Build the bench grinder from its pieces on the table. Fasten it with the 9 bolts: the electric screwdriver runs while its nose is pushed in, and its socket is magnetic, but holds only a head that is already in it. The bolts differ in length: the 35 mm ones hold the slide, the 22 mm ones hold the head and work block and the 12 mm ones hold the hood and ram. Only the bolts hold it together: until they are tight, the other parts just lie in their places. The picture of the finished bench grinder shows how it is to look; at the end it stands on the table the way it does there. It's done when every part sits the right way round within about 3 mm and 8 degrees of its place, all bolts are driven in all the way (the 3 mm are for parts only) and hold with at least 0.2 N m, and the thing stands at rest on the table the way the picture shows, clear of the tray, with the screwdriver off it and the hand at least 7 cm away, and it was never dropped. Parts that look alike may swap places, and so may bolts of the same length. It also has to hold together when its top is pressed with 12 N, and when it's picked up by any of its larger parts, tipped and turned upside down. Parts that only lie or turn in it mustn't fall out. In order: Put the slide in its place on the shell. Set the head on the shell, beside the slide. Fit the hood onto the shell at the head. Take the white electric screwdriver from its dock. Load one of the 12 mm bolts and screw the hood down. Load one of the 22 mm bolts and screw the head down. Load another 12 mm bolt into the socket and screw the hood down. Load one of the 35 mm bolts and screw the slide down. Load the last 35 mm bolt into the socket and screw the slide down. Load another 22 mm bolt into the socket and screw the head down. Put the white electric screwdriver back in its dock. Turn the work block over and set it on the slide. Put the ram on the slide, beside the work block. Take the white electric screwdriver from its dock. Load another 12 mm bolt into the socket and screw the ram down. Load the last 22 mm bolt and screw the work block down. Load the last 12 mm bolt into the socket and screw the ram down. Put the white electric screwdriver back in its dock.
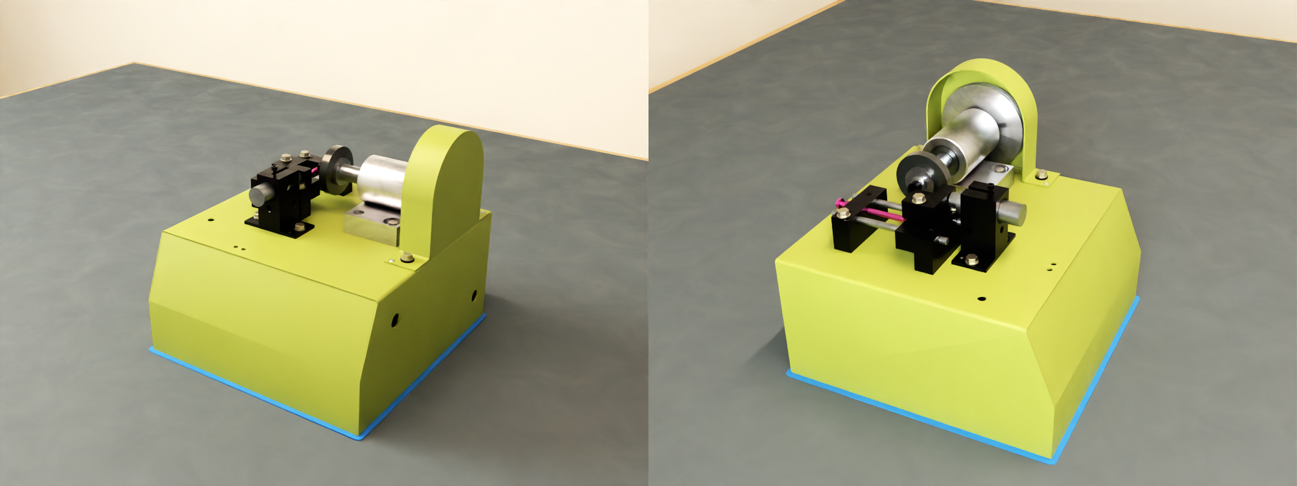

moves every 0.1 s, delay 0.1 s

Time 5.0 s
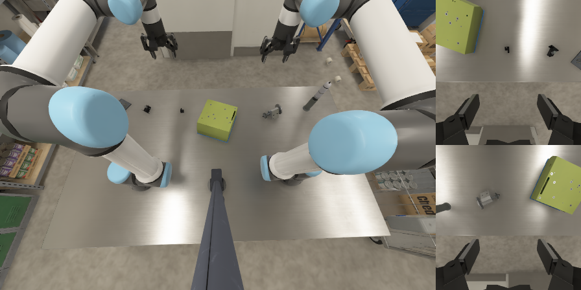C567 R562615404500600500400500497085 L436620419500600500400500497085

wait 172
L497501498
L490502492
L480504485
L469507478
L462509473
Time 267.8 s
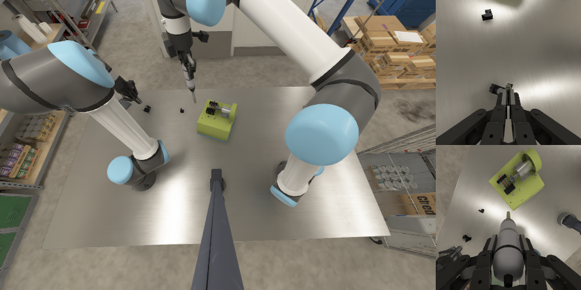C567 R468605377501600500552499415034 L379681404547586478478488403003

R470502506 L551485484492508480500
R481507504 L551485485492509481500
R490510502 L552485484492509481500
R497507501 L550486484493508481500
L551485484493508480500
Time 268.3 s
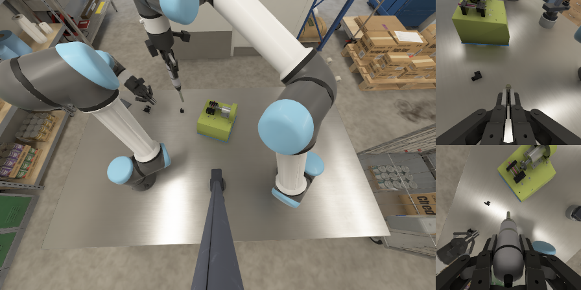C567 R454607379501600499552499415034 L407673395567562459458486411003

L551485484492509480500
L550485484492509480500
L548485485492508481500
L545485487493507483500
L540487488494507485500
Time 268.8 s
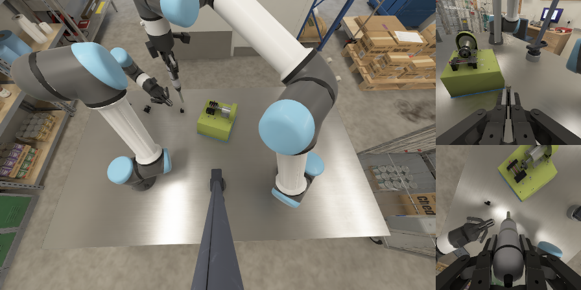C567 R454608379500600499552499415034 L434665386575530441440492420003

L533490490495506487500
L525493492496504490500
L518494494496503492500
L510497498
hold
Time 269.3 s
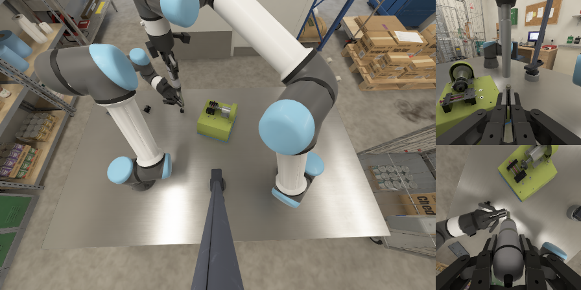C567 R454608380500600499552499415034 L451659381572509431431500427003

hold
L500500500
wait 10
R500500500
R500502500
R500504500
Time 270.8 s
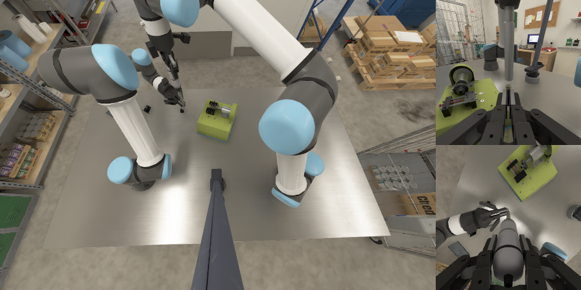C567 R454608380500600499552499415034 L452659381572508431431500428003

R500504501
R499502501
hold
R500500500
hold
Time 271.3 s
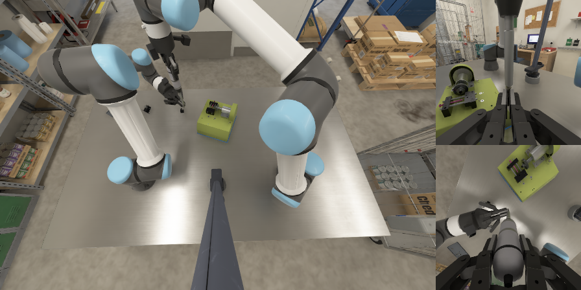C567 R453610380500600499552499415034 L452659381572508431431500428003

hold
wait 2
R500500499
R500501499500517500500
R501501500500540500500
R501501500500553500500
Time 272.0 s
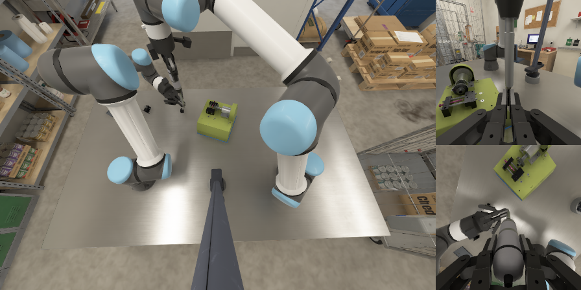C567 R454611380500600499535499406034 L452659381572508431431500428003

R501500499500556500500
R500500499500557500500
R500500500500554500500 L500499500
R499500501500522500500
R499500501500476500500
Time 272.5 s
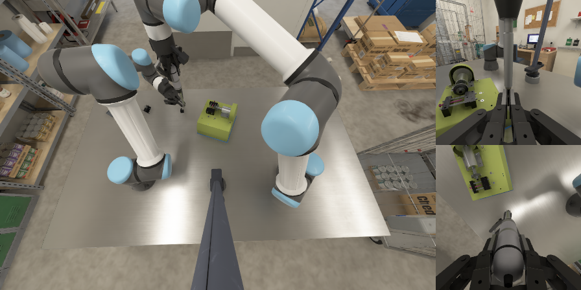C567 R454611379500600500441500419034 L452659381572508431431500428002

R499501501500450500500
R499501501500444500500
R499501501500443500500
R500500501500445501500
R501498500501478501500
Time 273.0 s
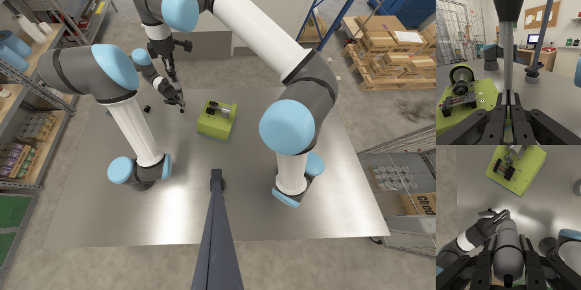C567 R454611380501600499539499408034 L452659381572508431431500427002

R501498499501523500500
R501499499501550500500
R501499499500555500500
R500499499500557500500
R500499499500555500500
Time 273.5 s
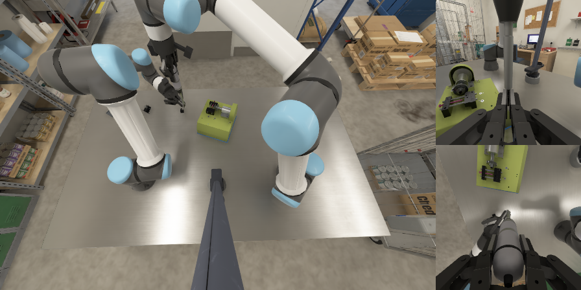C567 R454611380500600500472500404034 L452659381572508431431500428002

R500499500500521500500
R500499501500476500500
R499499501500451500500
R499499500500445500500
R499499500500443500500
